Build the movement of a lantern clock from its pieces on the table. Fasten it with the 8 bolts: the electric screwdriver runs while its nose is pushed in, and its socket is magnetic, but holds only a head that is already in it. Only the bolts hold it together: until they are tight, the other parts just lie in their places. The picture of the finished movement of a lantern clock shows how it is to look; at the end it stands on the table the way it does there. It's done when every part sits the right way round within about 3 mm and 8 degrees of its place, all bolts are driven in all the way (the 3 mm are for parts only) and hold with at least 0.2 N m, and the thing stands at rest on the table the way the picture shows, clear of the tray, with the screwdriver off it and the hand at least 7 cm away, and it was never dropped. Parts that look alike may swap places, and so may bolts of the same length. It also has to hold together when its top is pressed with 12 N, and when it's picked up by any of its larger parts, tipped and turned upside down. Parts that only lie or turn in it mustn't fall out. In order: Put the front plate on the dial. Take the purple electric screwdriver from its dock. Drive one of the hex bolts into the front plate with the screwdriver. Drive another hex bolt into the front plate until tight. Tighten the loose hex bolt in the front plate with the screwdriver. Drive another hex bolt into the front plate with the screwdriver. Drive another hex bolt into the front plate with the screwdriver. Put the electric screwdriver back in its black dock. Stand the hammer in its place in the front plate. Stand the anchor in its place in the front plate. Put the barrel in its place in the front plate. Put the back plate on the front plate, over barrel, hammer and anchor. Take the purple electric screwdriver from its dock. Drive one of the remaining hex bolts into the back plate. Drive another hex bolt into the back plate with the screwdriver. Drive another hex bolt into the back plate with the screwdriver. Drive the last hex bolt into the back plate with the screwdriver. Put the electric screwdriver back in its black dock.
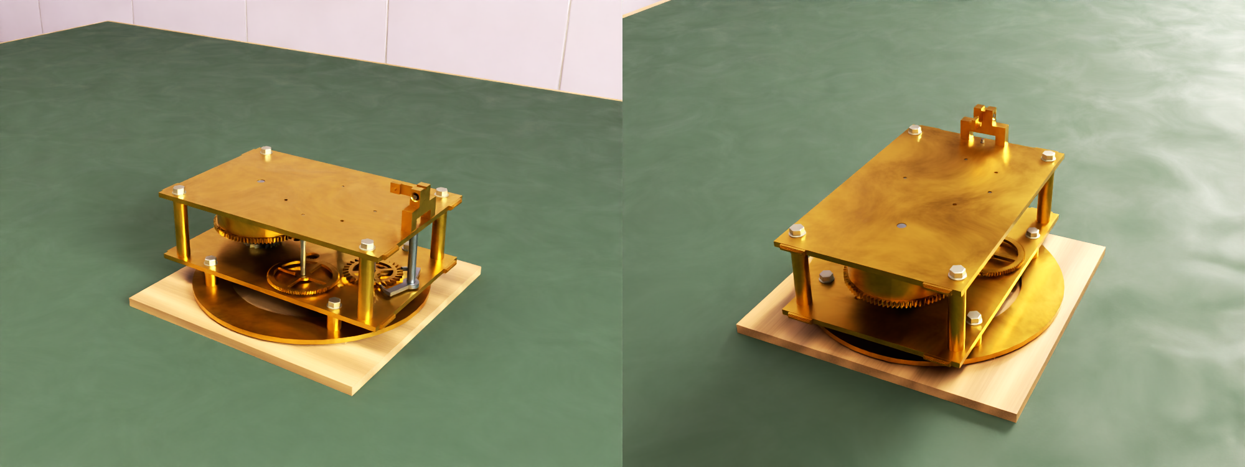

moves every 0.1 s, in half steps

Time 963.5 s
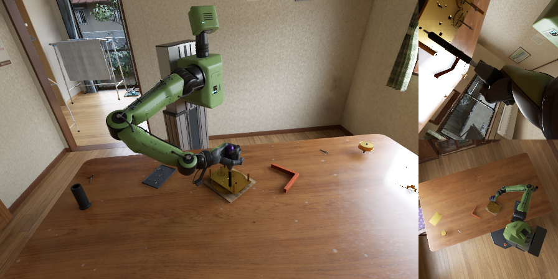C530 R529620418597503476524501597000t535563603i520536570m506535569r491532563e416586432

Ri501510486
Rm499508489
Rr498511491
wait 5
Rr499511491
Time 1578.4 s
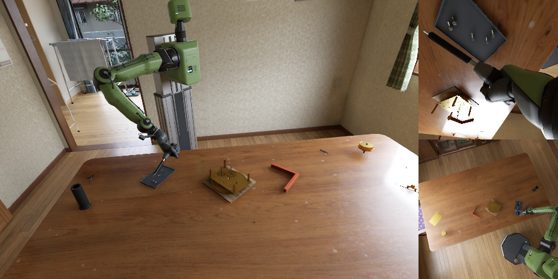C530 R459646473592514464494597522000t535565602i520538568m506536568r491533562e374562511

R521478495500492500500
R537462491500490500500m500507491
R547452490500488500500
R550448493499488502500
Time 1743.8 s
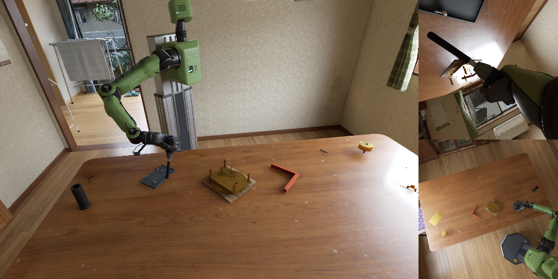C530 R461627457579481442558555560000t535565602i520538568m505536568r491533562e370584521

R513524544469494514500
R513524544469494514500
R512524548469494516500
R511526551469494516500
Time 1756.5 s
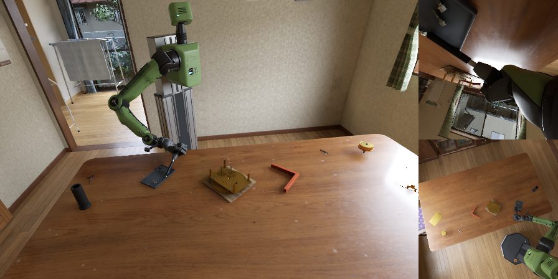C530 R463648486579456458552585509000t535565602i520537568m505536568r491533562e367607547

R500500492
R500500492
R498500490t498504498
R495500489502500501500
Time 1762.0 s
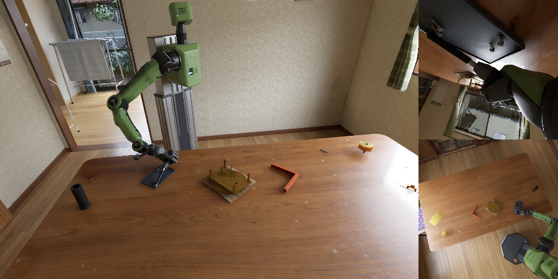C530 R453648469579457457551585509000t535565602i520537568m506536568r491533562e369605538

Rm500507490
hold
R498500499r499510492
hold
hold
hold
Ri502508487
hold
Rr500510492
hold
hold
Rm500507490
Rt498504497
hold
hold
hold
Ri501508487
hold
Rr499510491
hold
Rt499504498
hold
hold
hold
hold
hold
Rm499507490
hold
hold
hold
Rm500507490
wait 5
R497500497500500498500m501507490
R496498493499500496500
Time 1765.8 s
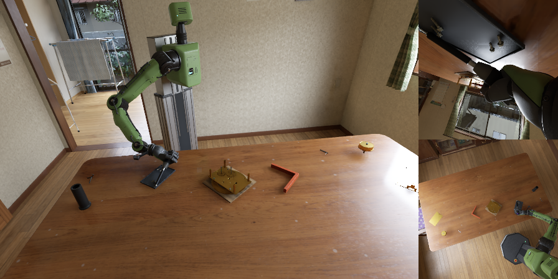C530 R453648469579456457552585509000t535565602i520537568m505536568r491533562e369605538

R496498491499500496500
hold
hold
hold
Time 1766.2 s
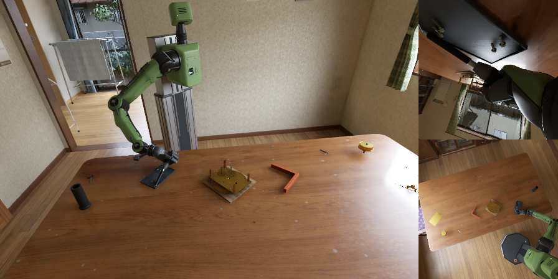C530 R453647468578455456553584508000t535565602i520537568m506536568r491533562e370606538

R497500503
R501500510503496503500
R502500510503496505500m500507490
hold
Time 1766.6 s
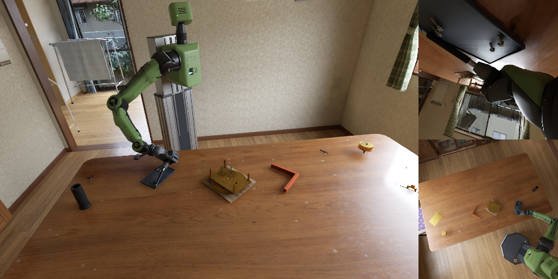C530 R454648469580457457551585509000t535565602i520537568m506536568r491533562e369604538

R499498502
R498498499r498510492
R497498495501500498500
hold
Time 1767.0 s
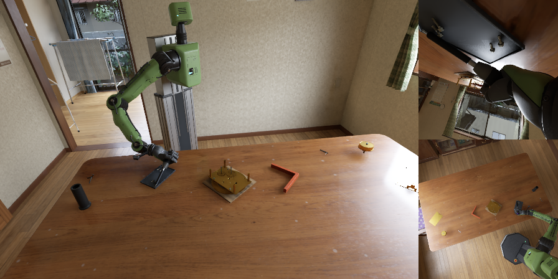C530 R453648469580457458551585510000t535565602i520537568m506536568r490533562e369604538

hold
hold
Rm499507490
Rr499510491
hold
Rr500510491
hold
Rm500507490
hold
hold
hold
hold
hold
hold
Rm501507490r499510492
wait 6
Rm500507489
hold
hold
hold
Rm499507490
hold
Rt499504497
hold
Rm500507490
hold
hold
Rr499510491
hold
hold
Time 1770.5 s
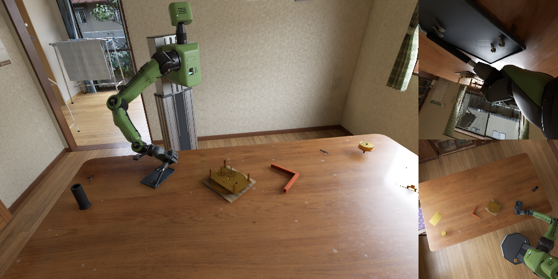C530 R453647469579456458552585510000t535565602i520537568m506536568r491533562e369604538

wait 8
Rt498504498m501507490
hold
hold
hold
hold
Rr499510492
Rm500507490
hold
hold
hold
hold
Rm499507491
hold
Rt499503498
hold
hold
hold
Rm500507490
Rt499504498
R500500502500500502500
R501500504501498506500
R502498508505496511500
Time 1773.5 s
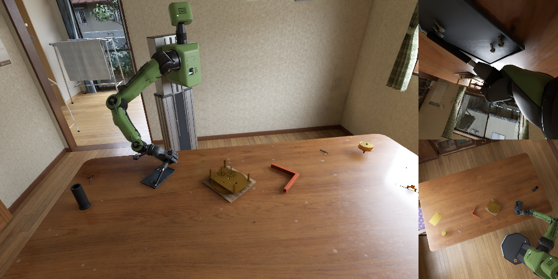C530 R453648469581459458550586510000t535565602i520538568m505536568r491533562e369604537

R504498509507494519500
R506496509508492525500
R506496509507490529500
R504498509508488533500
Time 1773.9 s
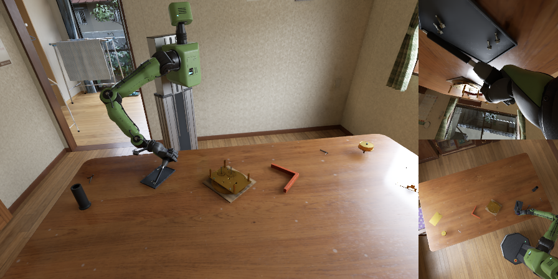C530 R454648471589476461533593518000t535565602i520538568m505536568r491533562e366592531

R504500509509488535500m501507490
R506502507508488533500
R508504506507492533500
R510508506505494534500m500507490r499510491
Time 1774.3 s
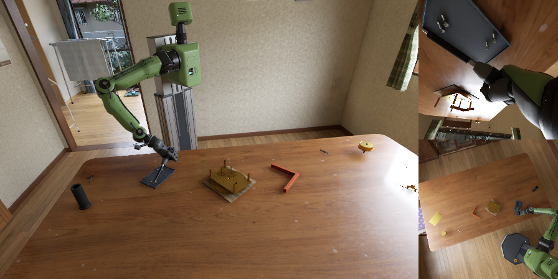C530 R456650473594500467509596525000t535565602i520538568m506536568r491533562e368576519

R512508505502498532500
R513506503497504528500
R513502503495506522500
R511498501495506514500
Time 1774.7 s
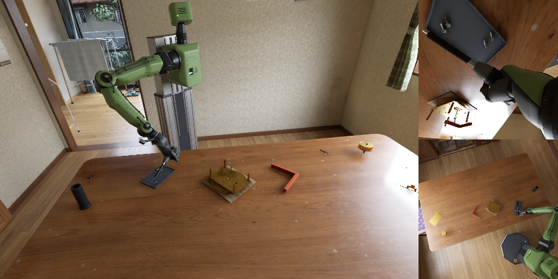C530 R459652473592516465492597524000t535565602i520538568m506536568r491533562e374566511

R506498500498504507500
Rt499504497
hold
hold
R500500502499500502500m499507490
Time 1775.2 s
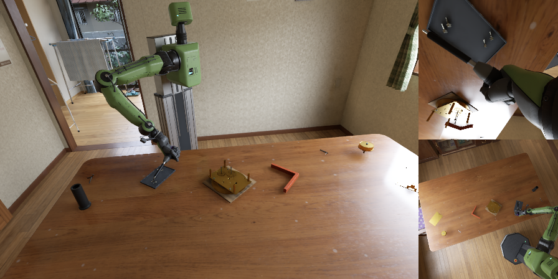C530 R459651473591517463491597523000t535565602i520538568m506536568r491533562e375565510

Rr499510492
hold
Rt498504498
Rm500507490
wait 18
Rm501507490
hold
hold
Rm500507490
hold
hold
hold
hold
Rt499503497
hold
hold
hold
Rm499507490
hold
hold
Rt499503499
hold
Rm500507490
hold
hold
hold
hold
Ri501508488
hold
hold
hold
hold
hold
hold
hold
hold
hold
hold
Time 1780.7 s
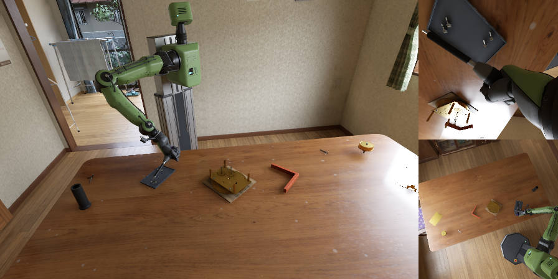C530 R459652473591517463491597522000t535565602i520538569m505536568r491533562e375565510

Ri501508487
hold
Rm501507490
hold
hold
hold
hold
Rm500507490
hold
hold
hold
hold
Rm499507490
Rt498504498
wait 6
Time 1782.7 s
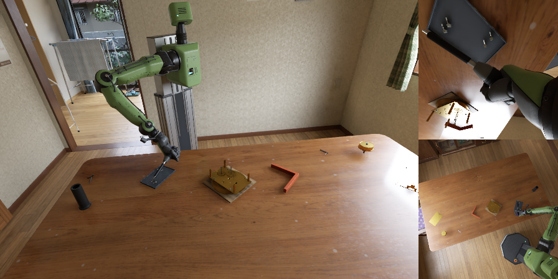C530 R459652473591517463491597522000t535565602i520538568m505536568r491533562e375565510

hold
hold
Rm500507490
hold
hold
Rt499504497
hold
hold
Rm501507489
hold
hold
hold
Rm500507490
hold
hold
Rt499503498
hold
hold
hold
Rm499507490
hold
hold
hold
Rm500507490
hold
Ri502508487
hold
Rt499503499
hold
hold
hold
hold
hold
Rt498504497
Ri501508487
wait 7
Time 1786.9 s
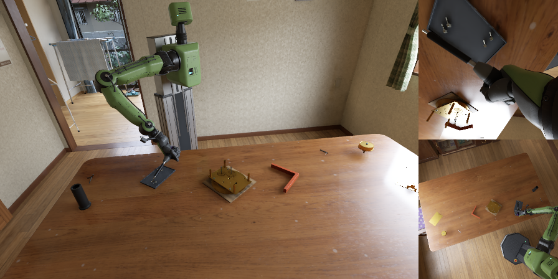C530 R459652473591517463491597522000t535565602i520538568m506536568r491533562e375565510

hold
hold
Rm501507491
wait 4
Rm500507490r499511493
hold
hold
Rr499510492
Rm499507490
hold
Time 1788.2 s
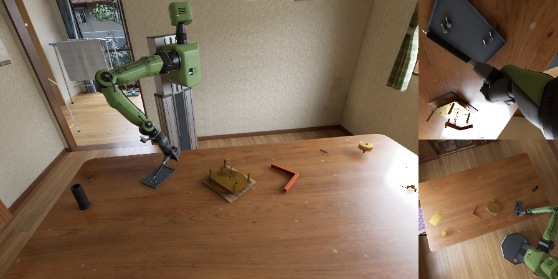C530 R459652473591517463491597522000t535565602i520538568m505536568r491534562e375565510

hold
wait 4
R500496500t499504498
R500486500m500507490r499510491
R500476500
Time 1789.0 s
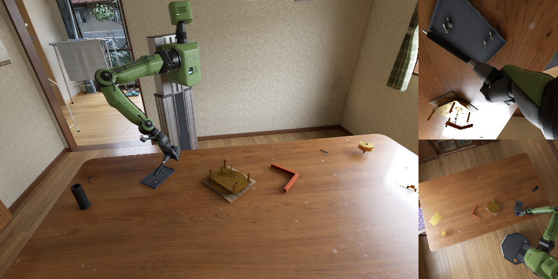C530 R459650473591517463491597522000t535565602i520538568m505536568r491534562e375564510

R500476502i501508487
R500486502
hold
hold
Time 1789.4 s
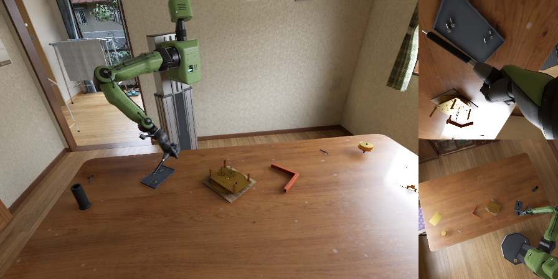C530 R459647474591517463491597522000t535565602i520538568m505536568r491533562e375561510

R502500500
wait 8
Rm501507490r499510492
hold
R502498501502500500500
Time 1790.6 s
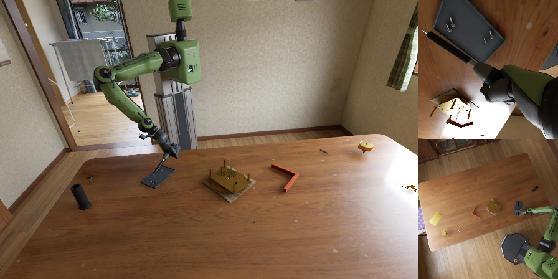C530 R459647473591517463491597523000t535565602i520538568m506536568r491533562e375561510

R504496501505500497500m500507490
R511492503509502494500
R516486506514504490500
R521480511519504487500
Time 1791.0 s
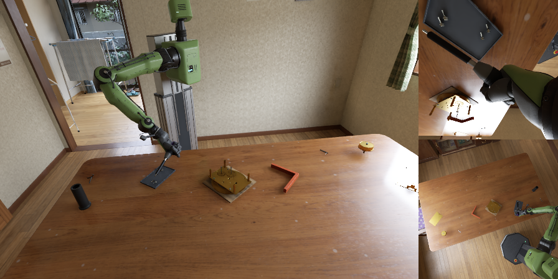C530 R461645474592514463498595531000t535565602i520538568m506536568r491533562e375561510

R524474512525504483500
R526472514529504482500
R526470514530504482500
R527468516530504482500
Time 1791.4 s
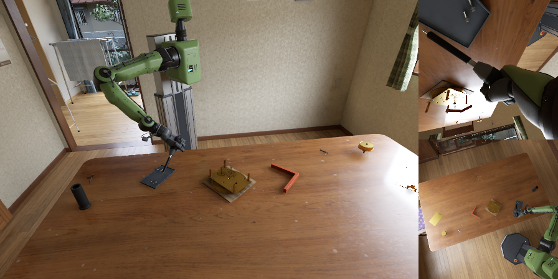C530 R466639477592509462512586550000t535565602i520538568m506536568r491533562e375561510

R525466516532502481500
R523464517532502481500m499507490
R522464515533502483500
R520462515533500483500
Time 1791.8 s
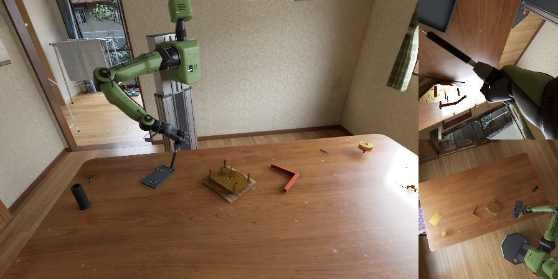C530 R471632480592506462523569568000t535565602i520538568m505536568r491533562e374562511

R520462515533498485500
R519462518531498486500
R520460520533498485500m500507490
R517458518533498485500
